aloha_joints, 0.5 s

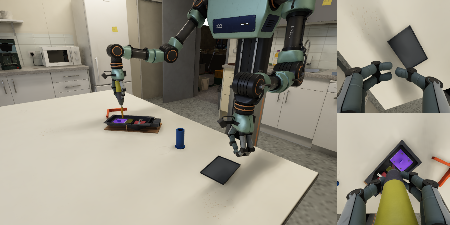R joints 31 17 67 16 -100 83, 567 -370 952, -1 2 -100, 0 -100 -2, 28, tips 0 -24 145, 12 21 146, -12 21 146. L joints 6 9 90 9 -96 62, 457 290 873, 0 -2 -100, -48 -88 1, 5, tips 0 12 129, 12 -11 131, -12 -10 130. Torso joints 868. Base. Camera 984 568 1221, -59 -73 -35, -78 63 0
[0.112, 0.150, 1.563, 0.151, -1.668, 1.075, 0.04, 0.000, 0.012, 0.129, 0.012, -0.011, 0.131, -0.012, -0.010, 0.130, 0.538, 0.294, 1.172, 0.272, -1.738, 1.457, 0.22, 0.000, -0.024, 0.145, 0.012, 0.021, 0.146, -0.012, 0.021, 0.146, 0.868, 0.000, 0.000, 0.000]

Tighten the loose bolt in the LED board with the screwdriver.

[0.111, 0.151, 1.564, 0.152, -1.668, 1.076, 0.04, 0.000, 0.012, 0.129, 0.012, -0.011, 0.131, -0.012, -0.010, 0.130, 0.532, 0.286, 1.151, 0.262, -1.705, 1.459, 0.10, 0.000, 0.000, 0.135, 0.012, 0.000, 0.139, -0.012, 0.004, 0.141, 0.868, 0.000, 0.000, 0.000]
